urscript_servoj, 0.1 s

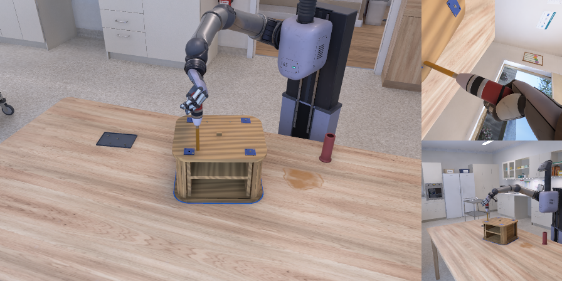R joints 116 8 51 51 -26 -25 -90, 728 44 364, 78 -4 -63, 5 100 0, 0, tips 16 43 100, 17 47 106, 4 36 100, -11 40 102. Torso joints 782. Base. Camera 1387 764 912, -60 -57 -56, -69 72 1
servoj([2.0279, 0.1425, 0.8896, 0.8845, -0.4589, -0.4342, -1.5633])
rq_move(255)
set_thumb([0.016, 0.043, 0.100])
set_index([0.017, 0.047, 0.106])
set_middle([0.004, 0.036, 0.100])
set_ring([-0.011, 0.040, 0.102])
set_torso([0.782])
set_base([0.000, 0.000, 0.0000])

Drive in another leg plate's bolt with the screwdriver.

servoj([2.1014, 0.1547, 0.9036, 1.0684, -0.4531, -0.3796, -1.5550])
set_thumb([0.023, 0.067, 0.084])
set_index([0.016, 0.017, 0.089])
set_middle([0.004, 0.036, 0.099])
set_base([0.000, 0.000, -0.0003])
